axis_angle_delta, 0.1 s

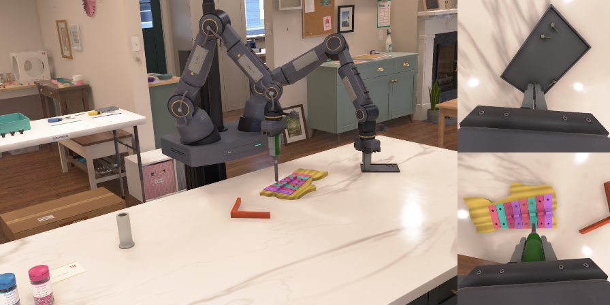R 368 -2 911, 0 0 -100, 35 -94 0, 29. L 461 394 775, 0 0 -100, 98 -20 0, 3. Base. Camera 1759 -1112 1434, -80 52 -28, 56 83 -7

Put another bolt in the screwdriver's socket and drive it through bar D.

right position: 0.0 0.0 0.0; rotation: 1.00 -0.02 0.05 0.5; gripper: 0.0
left position: -0.1 -0.1 -0.1; rotation: -0.38 0.90 -0.22 0.2; gripper: 0.0
base: 0.0 0.0 0.0
